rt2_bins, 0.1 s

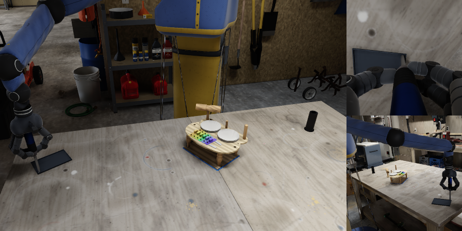R 929 -444 104, 3 -3 -100, 86 -50 4, 11, tips 0 -19 157, 15 14 159, -15 13 159. Base. Camera 1640 344 793, -83 -24 -50, -28 96 0

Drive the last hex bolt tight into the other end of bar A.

0 127 128 131 128 128 124 254 128 128 128 128 128 128 128 128 128 128 128 128
